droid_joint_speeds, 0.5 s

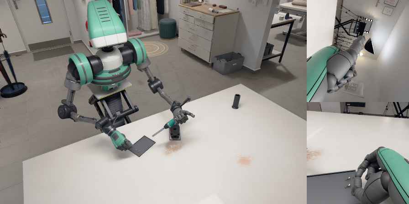R joints 1 28 -12 117 21 -43 50, 515 -151 805, 31 54 -78, 94 -27 19, 0, tips 17 39 106, 19 52 108, 7 44 68, -10 41 61, -22 40 54. L joints 28 15 -18 84 137 -19 30, 651 87 1008, 32 -65 69, -90 3 44, 0, tips 66 -94 80, 22 -37 67, 5 -35 68, -11 -30 62, -27 -37 70. Torso joints 230. Base. Camera 1316 -553 1738, -67 47 -58, 60 80 -4

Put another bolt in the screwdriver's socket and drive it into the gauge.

[-0.23, -0.55, 0.08, 0.09, -0.74, 0.08, 0.40, 1.00, 0.000, 0.000, 0.000, 0.000, 0.000, 0.000, 0.000, 0.000, 0.000, 0.000, 0.000, 0.000, 0.000, 0.000, 0.000, 0.00, -0.05, 0.03, -0.03, 0.02, -0.03, -0.01, 1.00, 0.000, 0.000, 0.000, 0.000, 0.000, 0.000, 0.000, 0.000, 0.000, 0.000, 0.000, 0.000, 0.000, 0.000, 0.000, -0.001, 0.000, 0.000, 0.000]
